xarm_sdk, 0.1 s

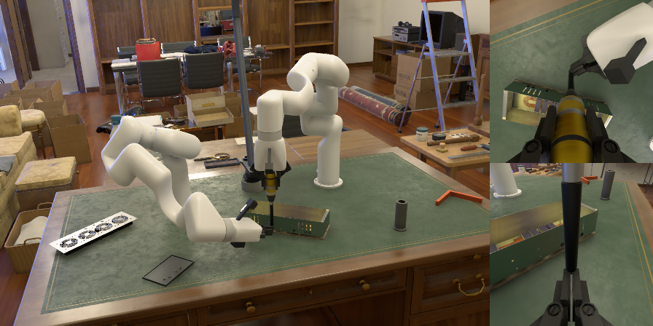R 508 -83 73, -27 91 -31, 96 28 0, 2. L 501 -59 244, 0 -1 -100, -32 -95 1, 32. Camera 1867 -446 856, -91 20 -36, 23 97 -5
right.set_servo_cartesian([507.5, -83.3, 72.7, 179.6, -72.0, 106.8])
right.set_gripper_position(16)
left.set_servo_cartesian([501.3, -59.4, 244.3, 179.5, -0.4, -18.5])
left.set_gripper_position(308)

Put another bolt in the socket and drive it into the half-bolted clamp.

right.set_servo_cartesian([507.6, -83.7, 72.6, 179.6, -72.1, 106.8])
right.set_gripper_position(5)
left.set_servo_cartesian([501.6, -59.1, 245.4, 179.4, -0.4, -4.0])
left.set_gripper_position(0)
